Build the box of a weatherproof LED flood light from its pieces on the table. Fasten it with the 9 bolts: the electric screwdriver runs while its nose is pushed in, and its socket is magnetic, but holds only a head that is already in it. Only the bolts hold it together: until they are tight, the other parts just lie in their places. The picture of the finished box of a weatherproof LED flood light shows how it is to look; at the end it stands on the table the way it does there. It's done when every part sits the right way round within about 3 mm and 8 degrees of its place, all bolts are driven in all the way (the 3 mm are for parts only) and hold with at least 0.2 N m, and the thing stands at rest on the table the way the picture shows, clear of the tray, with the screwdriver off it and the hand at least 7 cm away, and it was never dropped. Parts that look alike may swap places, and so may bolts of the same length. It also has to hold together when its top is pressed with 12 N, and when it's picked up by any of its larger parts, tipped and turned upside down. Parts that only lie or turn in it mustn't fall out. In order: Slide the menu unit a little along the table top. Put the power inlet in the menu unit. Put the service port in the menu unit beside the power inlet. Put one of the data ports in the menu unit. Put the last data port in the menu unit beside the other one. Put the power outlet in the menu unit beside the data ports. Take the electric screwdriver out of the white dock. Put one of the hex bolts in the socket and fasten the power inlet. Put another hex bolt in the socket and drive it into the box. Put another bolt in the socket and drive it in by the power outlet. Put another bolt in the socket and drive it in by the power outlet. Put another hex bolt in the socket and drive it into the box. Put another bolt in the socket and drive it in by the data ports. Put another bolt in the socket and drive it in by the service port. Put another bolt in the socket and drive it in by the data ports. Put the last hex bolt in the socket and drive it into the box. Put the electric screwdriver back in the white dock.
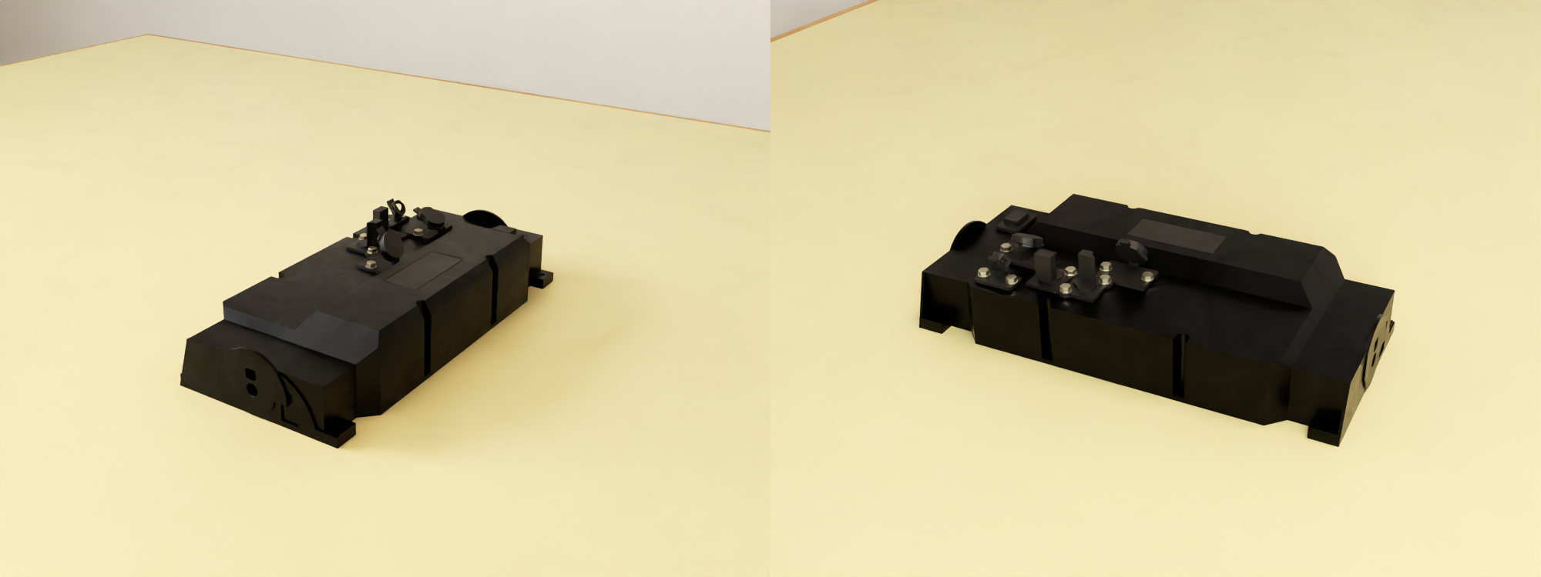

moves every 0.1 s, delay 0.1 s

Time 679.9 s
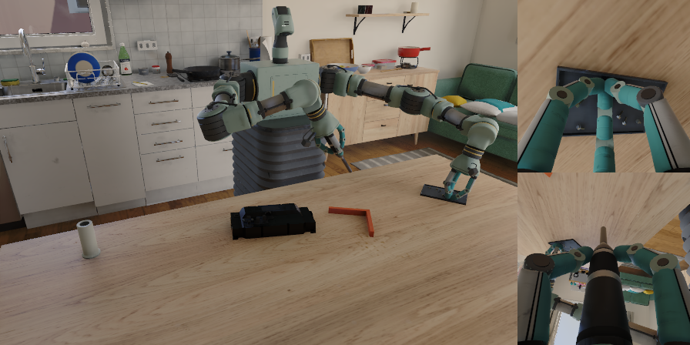C525 R564612539551583522482485597023t500479646i519510646m485508644e467582518 L667657540471596493407471478000t500508647i506498646m493498646e648587604

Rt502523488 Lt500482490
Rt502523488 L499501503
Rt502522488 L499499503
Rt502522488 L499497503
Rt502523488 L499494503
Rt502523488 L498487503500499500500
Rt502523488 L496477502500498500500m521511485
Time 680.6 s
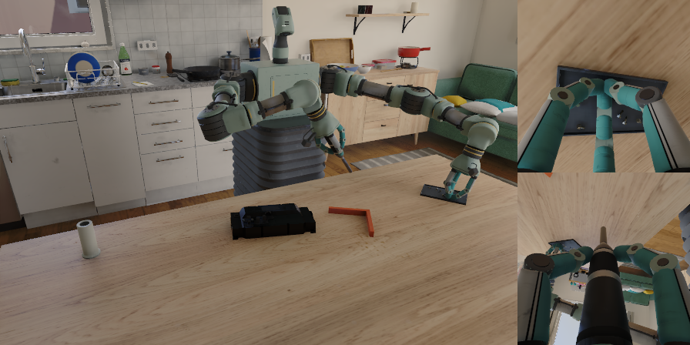C525 R564612539551583522482485597023t500479646i519510646m485508644e467582518 L668657541471596493407471478000t500507647i505497646m494498646e648587605

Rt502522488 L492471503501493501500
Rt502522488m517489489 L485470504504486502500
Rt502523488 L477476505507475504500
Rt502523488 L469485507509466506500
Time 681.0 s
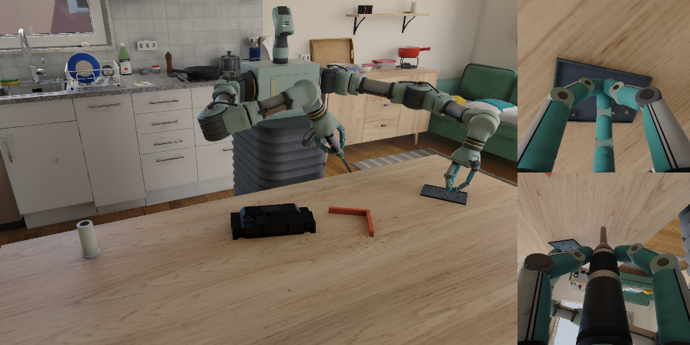C525 R564612539551583522482485597023t500479646i519510646m485508644e467582518 L666649541471595493409470471000t500507647i505497646m494498646e651583609

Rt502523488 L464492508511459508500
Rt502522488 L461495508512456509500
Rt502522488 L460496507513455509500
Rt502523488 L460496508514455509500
